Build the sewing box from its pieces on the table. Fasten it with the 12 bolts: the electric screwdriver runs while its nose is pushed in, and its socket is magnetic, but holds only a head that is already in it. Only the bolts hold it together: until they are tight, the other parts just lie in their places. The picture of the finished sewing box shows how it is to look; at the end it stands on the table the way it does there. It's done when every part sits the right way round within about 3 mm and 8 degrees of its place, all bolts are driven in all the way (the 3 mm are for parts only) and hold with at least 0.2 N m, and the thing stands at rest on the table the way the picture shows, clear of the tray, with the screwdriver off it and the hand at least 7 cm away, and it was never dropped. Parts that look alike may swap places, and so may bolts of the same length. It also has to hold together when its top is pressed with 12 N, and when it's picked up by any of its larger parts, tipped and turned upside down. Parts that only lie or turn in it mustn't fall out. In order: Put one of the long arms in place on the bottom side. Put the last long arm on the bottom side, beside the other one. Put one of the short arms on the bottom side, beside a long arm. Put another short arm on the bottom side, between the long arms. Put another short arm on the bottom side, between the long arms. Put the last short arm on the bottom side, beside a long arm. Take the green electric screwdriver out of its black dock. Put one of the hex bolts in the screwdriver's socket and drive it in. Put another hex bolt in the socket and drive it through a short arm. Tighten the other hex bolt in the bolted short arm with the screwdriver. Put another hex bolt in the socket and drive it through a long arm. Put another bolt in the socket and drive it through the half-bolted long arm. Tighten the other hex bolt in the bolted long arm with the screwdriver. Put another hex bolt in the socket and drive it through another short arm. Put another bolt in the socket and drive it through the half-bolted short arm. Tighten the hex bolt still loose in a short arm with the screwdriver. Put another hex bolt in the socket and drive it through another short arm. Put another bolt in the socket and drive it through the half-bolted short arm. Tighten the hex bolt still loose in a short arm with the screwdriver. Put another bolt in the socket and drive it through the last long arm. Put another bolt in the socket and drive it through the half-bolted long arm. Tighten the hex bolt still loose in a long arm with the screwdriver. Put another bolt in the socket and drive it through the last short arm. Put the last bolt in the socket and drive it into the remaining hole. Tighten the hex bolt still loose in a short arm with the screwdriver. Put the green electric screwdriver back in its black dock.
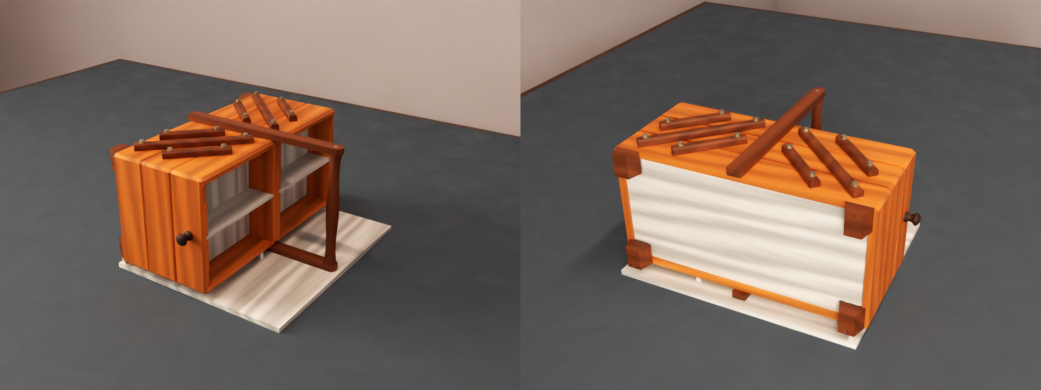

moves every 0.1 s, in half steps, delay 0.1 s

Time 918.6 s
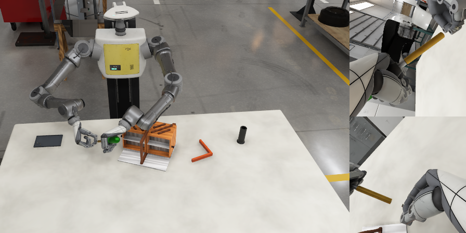C536 R414795587591540493468559426000t519546623i519557624m507547575r489544567e316783675 L433785554493576435588535532000t523435615i522458571m506460572r489461564e509744663

Rt499502499 L497502508502502500500
R502494502t499502499 Lr499492494
Rt499502499
Rt499502499
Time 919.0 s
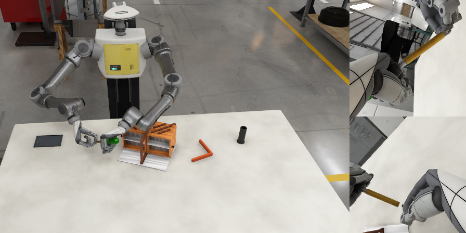C536 R414794587591540493468559426000t519546623i519557624m507547575r489544567e316782674 L433786554493576436588535531000t523435615i522458571m506460572r489461564e509745663

Rt499502499
Rt499502499 Lm499490492
Rt499502499
Rt499502499
Rt499502499
Rt499502499
Rt499502499 Li501492490m500490492
Rt499502499
Rt499502499
Rt499502499
Rt499502499
Rt499502499
Rt499502499
Rt499502499
Rt499502499
Rt499502499
Rt499502499
R502498502500498500500t499502499 Lm501490492
R502500502509492493500t499502499
R502500500515486485500t499502499
R502498498517482481500t499502499
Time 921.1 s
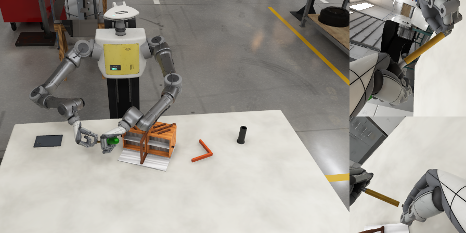C536 R415794587594535500476565428000t519546623i519557624m507547575r489544567e316781674 L433786554493576436588535531000t523435615i522458571m506460572r489461564e509745663

R502496498515482483500t499502499 Lm500490492
R502494500509490491500t499502499
Rt499502499 Lr500492494
Rt499502499
